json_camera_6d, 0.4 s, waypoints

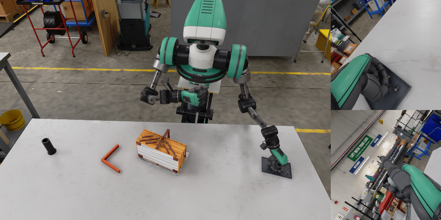R 206 -104 1013, 88 -45 14, 39 54 -74, 0, tips 67 95 79, 22 33 70, 5 30 60, -11 28 56, -27 35 67. L 574 323 1180, -13 82 57, -74 -46 49, 0, tips 17 -43 106, 19 -52 107, 7 -45 63, -10 -43 56, -22 -41 51. Base. Camera 1053, -1 -73 -69
{"right": {"position": [0.206, -0.104, 1.013], "rotation": [-0.257, -0.712, -0.654, 0.389, 0.543, -0.744], "gripper": 0.000, "thumb": [0.067, 0.095, 0.079], "index": [0.022, 0.033, 0.070], "middle": [0.005, 0.030, 0.060], "ring": [-0.011, 0.028, 0.056], "little": [-0.027, 0.035, 0.067]}, "left": {"position": [0.574, 0.323, 1.180], "rotation": [-0.661, 0.356, -0.660, -0.740, -0.457, 0.494], "gripper": 0.000, "thumb": [0.017, -0.043, 0.106], "index": [0.019, -0.052, 0.107], "middle": [0.007, -0.045, 0.063], "ring": [-0.010, -0.043, 0.056], "little": [-0.022, -0.041, 0.051]}, "base": [0.000, 0.000, 0.000]}

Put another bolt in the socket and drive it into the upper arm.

{"right": {"position": [0.206, -0.104, 1.012], "rotation": [-0.253, -0.711, -0.656, 0.390, 0.546, -0.742], "gripper": 0.000, "thumb": [0.064, 0.096, 0.080], "index": [0.022, 0.035, 0.064], "middle": [0.005, 0.032, 0.058], "ring": [-0.011, 0.029, 0.051], "little": [-0.027, 0.036, 0.064]}, "left": {"position": [0.576, 0.312, 1.173], "rotation": [-0.600, 0.386, -0.701, -0.792, -0.413, 0.450], "gripper": 0.000, "thumb": [0.018, -0.042, 0.104], "index": [0.019, -0.052, 0.106], "middle": [0.007, -0.044, 0.071], "ring": [-0.010, -0.042, 0.062], "little": [-0.022, -0.040, 0.055]}, "base": [0.000, 0.000, 0.000]}
